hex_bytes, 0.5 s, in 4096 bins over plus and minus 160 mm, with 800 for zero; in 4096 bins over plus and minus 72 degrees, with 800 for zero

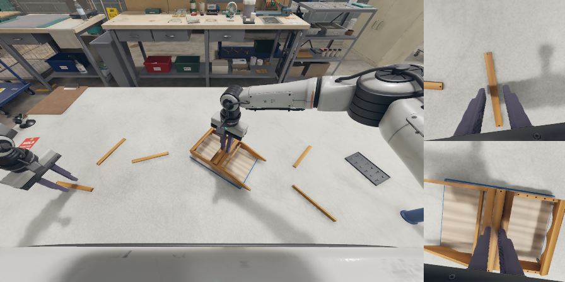R 61 511 361, -1 100 0, -83 -1 56, 16. L -578 556 214, 0 100 0, -18 0 -98, 34. Base. Head 0 52. Camera 594, 0 79 62, 100 0 0

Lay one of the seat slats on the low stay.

7FD7FF82D800800800E8A800800800800800800BB5800800800800800
